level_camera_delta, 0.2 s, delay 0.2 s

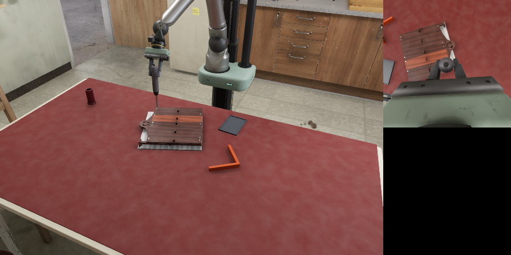R -179 620 1312, -14 82 -56, -97 0 23, 31. Base. Camera 1616, 0 58 81, 100 0 0

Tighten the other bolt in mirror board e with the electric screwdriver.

R561483486500500500470 B500500500
